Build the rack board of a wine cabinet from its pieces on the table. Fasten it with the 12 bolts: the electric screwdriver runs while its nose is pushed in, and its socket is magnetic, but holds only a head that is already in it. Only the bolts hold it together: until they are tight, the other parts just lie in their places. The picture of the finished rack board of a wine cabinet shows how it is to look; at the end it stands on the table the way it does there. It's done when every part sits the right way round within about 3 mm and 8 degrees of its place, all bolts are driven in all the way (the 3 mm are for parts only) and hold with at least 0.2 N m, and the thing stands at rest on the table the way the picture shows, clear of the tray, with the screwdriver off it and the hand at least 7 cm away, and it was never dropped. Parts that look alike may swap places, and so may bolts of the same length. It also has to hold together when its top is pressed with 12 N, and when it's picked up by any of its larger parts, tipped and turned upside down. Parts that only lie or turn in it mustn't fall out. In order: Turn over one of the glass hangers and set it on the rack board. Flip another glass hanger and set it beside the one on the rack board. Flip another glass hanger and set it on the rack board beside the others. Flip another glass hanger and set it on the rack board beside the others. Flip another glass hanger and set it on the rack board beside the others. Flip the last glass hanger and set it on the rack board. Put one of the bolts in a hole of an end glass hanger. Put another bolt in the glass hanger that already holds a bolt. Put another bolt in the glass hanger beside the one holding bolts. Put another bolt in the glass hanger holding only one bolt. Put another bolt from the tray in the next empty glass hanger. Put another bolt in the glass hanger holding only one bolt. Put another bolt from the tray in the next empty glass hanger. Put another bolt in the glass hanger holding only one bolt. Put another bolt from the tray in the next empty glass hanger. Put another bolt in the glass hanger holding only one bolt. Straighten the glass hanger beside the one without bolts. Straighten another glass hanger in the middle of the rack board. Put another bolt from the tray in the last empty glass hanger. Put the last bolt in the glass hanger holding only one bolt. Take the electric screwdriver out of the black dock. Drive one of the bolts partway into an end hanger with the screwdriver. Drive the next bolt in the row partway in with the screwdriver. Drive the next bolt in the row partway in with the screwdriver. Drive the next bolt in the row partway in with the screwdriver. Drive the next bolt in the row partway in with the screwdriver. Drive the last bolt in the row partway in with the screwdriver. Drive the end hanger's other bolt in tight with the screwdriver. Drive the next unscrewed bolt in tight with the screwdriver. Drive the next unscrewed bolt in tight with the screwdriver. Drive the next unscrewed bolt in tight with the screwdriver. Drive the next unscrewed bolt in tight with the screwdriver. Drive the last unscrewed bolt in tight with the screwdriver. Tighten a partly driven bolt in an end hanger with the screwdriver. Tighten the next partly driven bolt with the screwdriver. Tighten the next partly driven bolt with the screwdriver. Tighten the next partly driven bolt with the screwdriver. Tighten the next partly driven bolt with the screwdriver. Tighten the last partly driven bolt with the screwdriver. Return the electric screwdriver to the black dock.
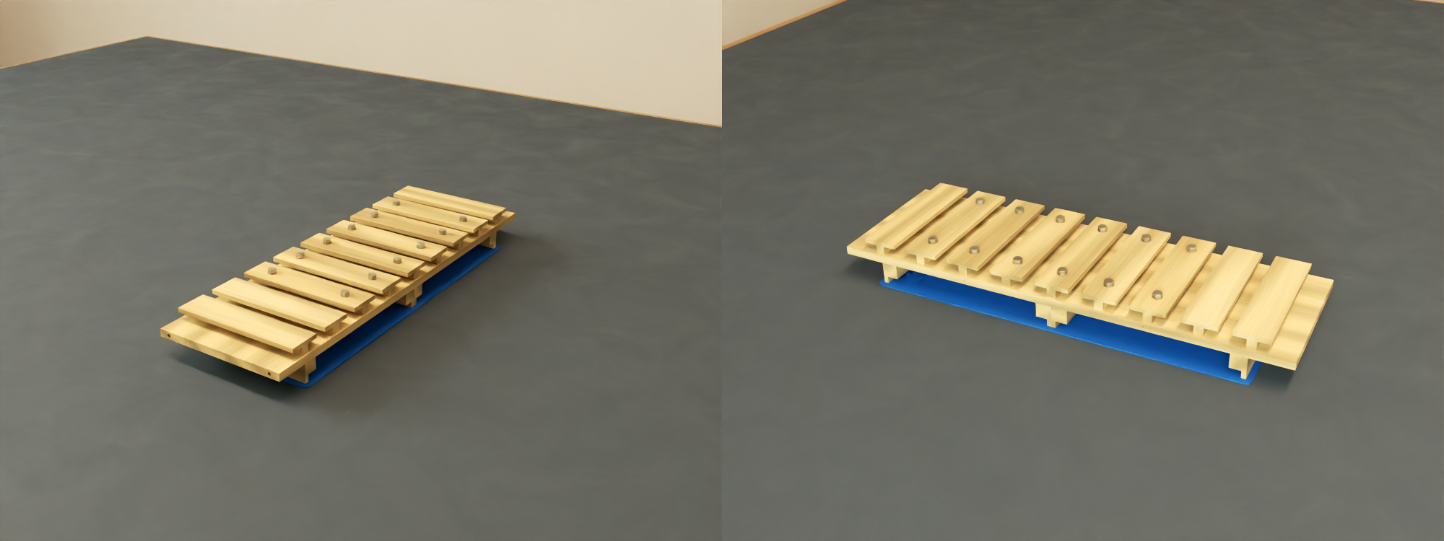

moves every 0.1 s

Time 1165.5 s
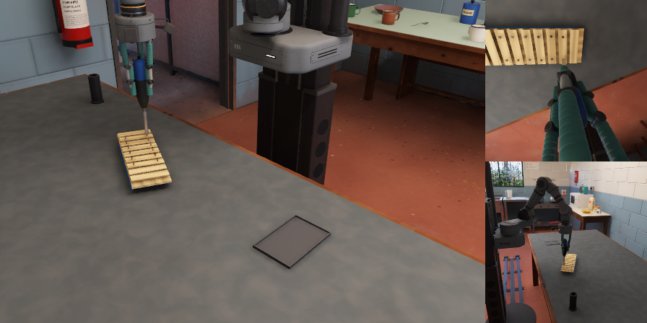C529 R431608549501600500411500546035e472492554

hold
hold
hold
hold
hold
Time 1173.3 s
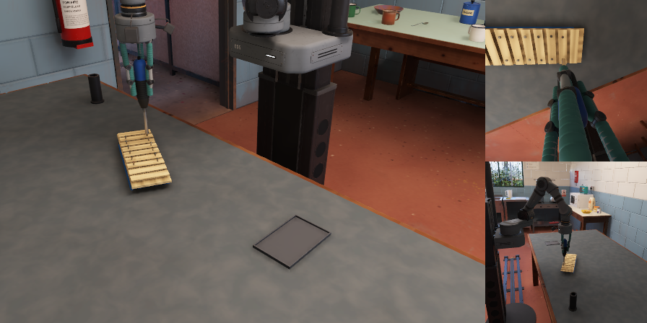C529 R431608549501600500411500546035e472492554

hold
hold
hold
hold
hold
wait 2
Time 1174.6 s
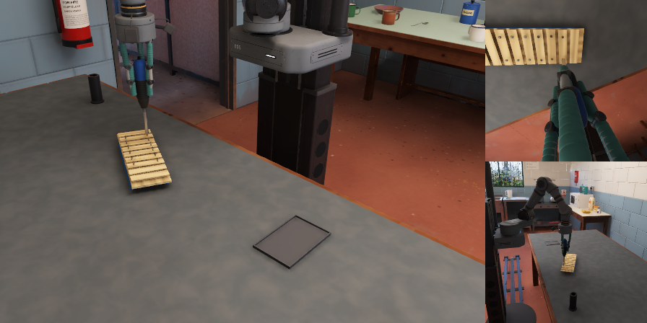C529 R431608549500600500411500546035e472492554

hold
hold
hold
hold
hold
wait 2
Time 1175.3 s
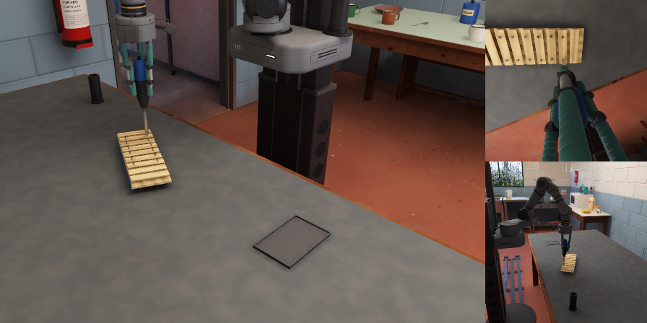C529 R431608549500600500411500546035e472492554

hold
hold
hold
hold
hold
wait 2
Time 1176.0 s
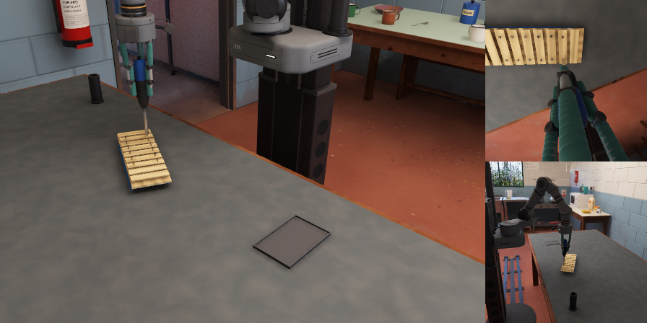C529 R431608549500600500411500546035e472492554

hold
hold
hold
hold
hold
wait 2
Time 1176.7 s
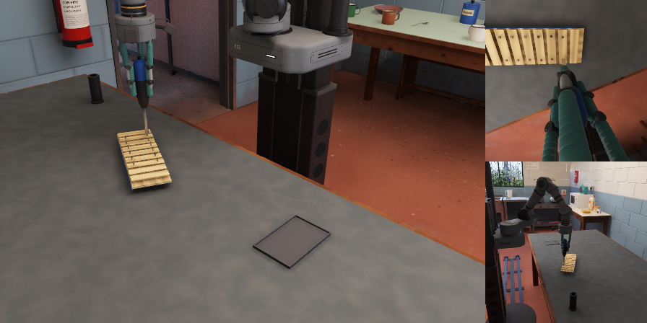C529 R431608549500600500411500546035e472492554

R499498500
hold
R500499500
hold
hold
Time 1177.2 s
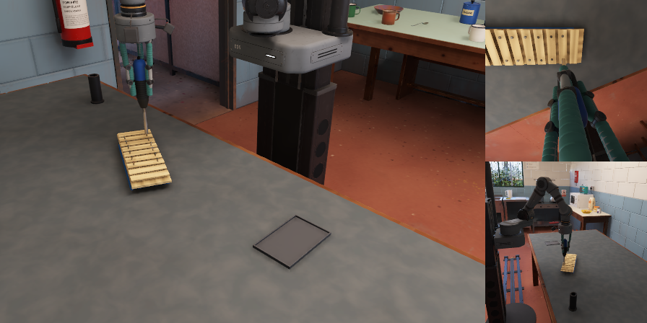C529 R431608549500600500411500546035e472492554

hold
hold
hold
hold
hold
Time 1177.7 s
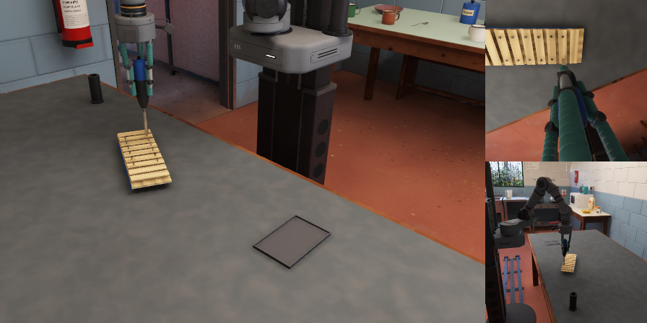C529 R431608549500600500411500546035e472492554

hold
hold
hold
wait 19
R500499500
R500500500
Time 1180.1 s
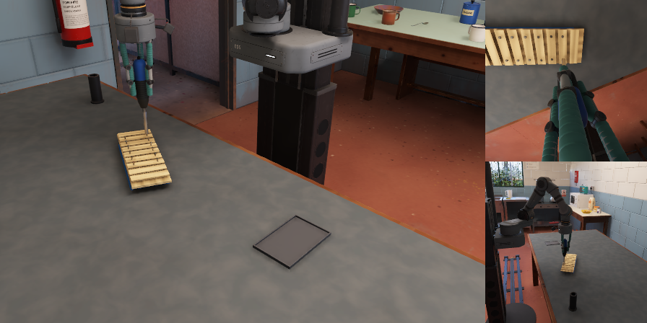C529 R431609549500600500411500546035e471492554

R500501500
hold
hold
hold
hold
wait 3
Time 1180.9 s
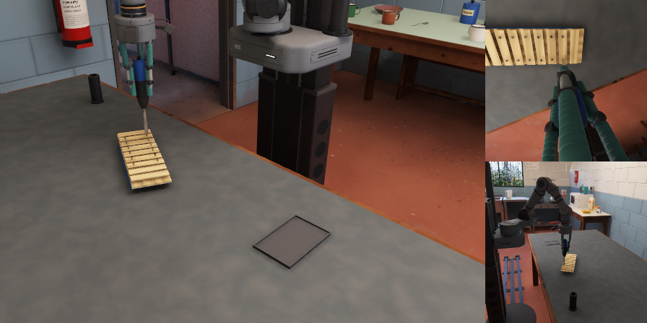C529 R431609549500600500411500546035e471493554

hold
hold
hold
hold
hold
hold
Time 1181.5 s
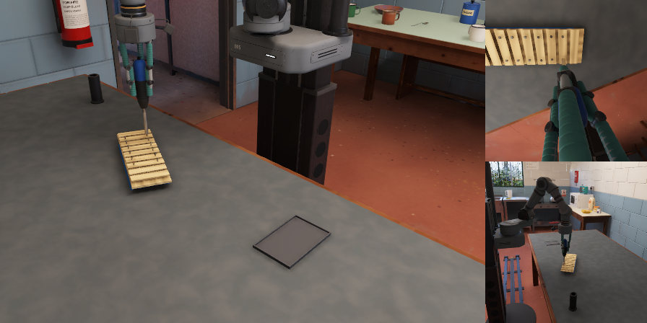C529 R431609549500600500411500546035e471493554

hold
hold
hold
hold
hold
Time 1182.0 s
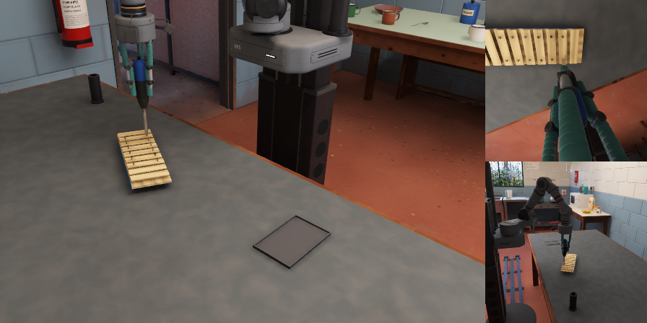C529 R431609549500600500411500546035e471493554

hold
hold
hold
hold
hold
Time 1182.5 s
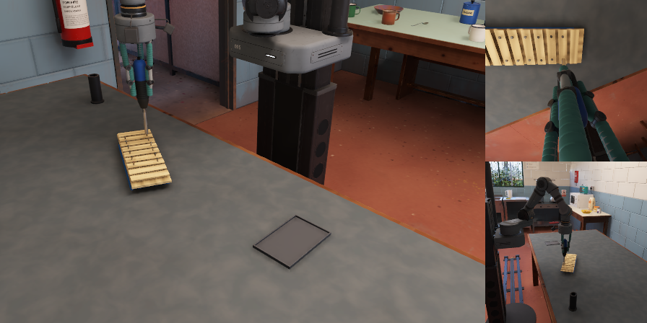C529 R431609549500600500411500546035e471493554

hold
hold
hold
hold
hold
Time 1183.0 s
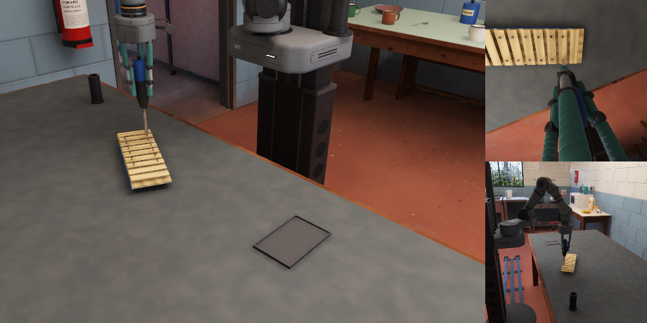C529 R431609549500600500411500546035e471493554

hold
hold
hold
hold
hold
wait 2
